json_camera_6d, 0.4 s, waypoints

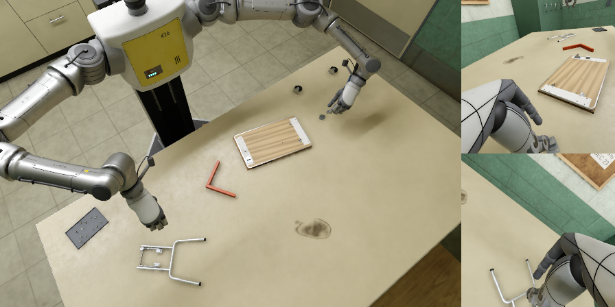R -224 209 918, 4 47 88, 57 71 -41, 7, tips 16 34 134, 17 67 135, 7 47 80, -11 44 71. L 448 -206 1286, -36 33 87, 28 -85 44, 9, tips 16 -32 134, 16 -69 135, 7 -47 80, -11 -43 71. Base. Camera 1894, -5 -47 -88
{"right": {"position": [-0.224, 0.209, 0.918], "rotation": [0.821, -0.519, 0.239, 0.570, 0.711, -0.412], "gripper": 0.007, "thumb": [0.016, 0.034, 0.134], "index": [0.017, 0.067, 0.135], "middle": [0.007, 0.047, 0.080], "ring": [-0.011, 0.044, 0.071]}, "left": {"position": [0.448, -0.206, 1.286], "rotation": [-0.889, -0.402, -0.217, 0.277, -0.853, 0.443], "gripper": 0.009, "thumb": [0.016, -0.032, 0.134], "index": [0.016, -0.069, 0.135], "middle": [0.007, -0.047, 0.080], "ring": [-0.011, -0.043, 0.071]}, "base": [0.000, 0.000, 0.000]}

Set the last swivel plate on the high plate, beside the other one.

{"right": {"position": [-0.224, 0.209, 0.918], "rotation": [0.820, -0.520, 0.239, 0.570, 0.711, -0.411], "gripper": 0.007, "thumb": [0.016, 0.035, 0.134], "index": [0.017, 0.067, 0.135], "middle": [0.007, 0.048, 0.079], "ring": [-0.011, 0.044, 0.070]}, "left": {"position": [0.458, -0.192, 1.309], "rotation": [-0.891, -0.396, -0.222, 0.269, -0.855, 0.444], "gripper": 0.009, "thumb": [0.015, -0.032, 0.134], "index": [0.016, -0.069, 0.135], "middle": [0.007, -0.047, 0.080], "ring": [-0.011, -0.043, 0.071]}, "base": [0.000, 0.000, 0.000]}
